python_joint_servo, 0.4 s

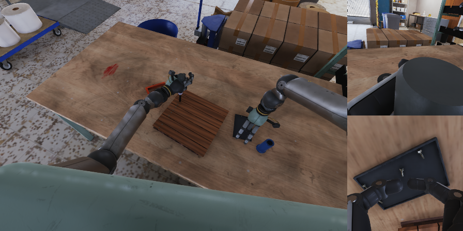R joints 64 43 -87 69 -70 -10 -36, 545 -335 32, -5 3 -100, -87 50 5, 5, tips 0 -12 129, 23 103 129, 0 11 131, -23 102 129. L joints 18 6 -17 70 -25 10 100, 721 4 198, 77 -64 4, -64 -77 3, 0, tips 0 0 138, 23 31 53, 0 17 78, -23 34 48. Torso joints 816. Base. Camera 122 8 768, 51 7 -86, 14 -99 0
right.servo_j([1.113, 0.751, -1.527, 1.203, -1.225, -0.170, -0.637])
right.gripper.move(0.005)
right.move_thumb(0.000, -0.012, 0.129)
right.move_index(0.023, 0.103, 0.129)
right.move_middle(0.000, 0.011, 0.131)
right.move_ring(-0.023, 0.102, 0.129)
left.servo_j([0.320, 0.105, -0.300, 1.220, -0.428, 0.182, 1.742])
left.gripper.move(0.000)
left.move_thumb(0.000, 0.000, 0.138)
left.move_index(0.023, 0.031, 0.053)
left.move_middle(0.000, 0.017, 0.078)
left.move_ring(-0.023, 0.034, 0.048)
torso.move(0.816)
base.move(0.000, 0.000, 0.000)

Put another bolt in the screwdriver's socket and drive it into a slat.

right.servo_j([1.114, 0.748, -1.528, 1.198, -1.226, -0.168, -0.639])
right.gripper.move(0.006)
right.move_thumb(0.000, -0.013, 0.129)
left.servo_j([0.327, 0.101, -0.305, 1.189, -0.425, 0.200, 1.732])
left.move_thumb(0.000, -0.015, 0.132)
left.move_index(0.021, -0.010, 0.020)
left.move_middle(0.002, -0.010, 0.019)
left.move_ring(-0.021, -0.012, 0.019)
